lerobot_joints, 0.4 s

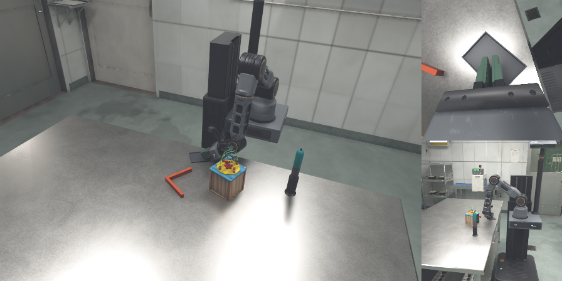R joints 96 48 124 -83 55 -10, -128 -320 25, -80 10 -59, 12 99 0, 6. Torso joints 480. Base. Camera 270 -1441 872, -27 80 -54, 94 35 5
{"j1.pos": 96.2, "j2.pos": 48.4, "j3.pos": 123.6, "j4.pos": -83.1, "j5.pos": 54.7, "j6.pos": -9.9, "grip.pos": 7, "t1.pos": 480.0, "forward.pos": 0.0, "left.pos": 0.0, "turn_left.pos": 0.0}

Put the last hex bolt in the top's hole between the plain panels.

{"j1.pos": 96.2, "j2.pos": 44.9, "j3.pos": 125.2, "j4.pos": -81.8, "j5.pos": 54.8, "j6.pos": -12.2, "grip.pos": 0, "t1.pos": 479.9, "forward.pos": 0.0, "left.pos": 0.0, "turn_left.pos": 0.0}
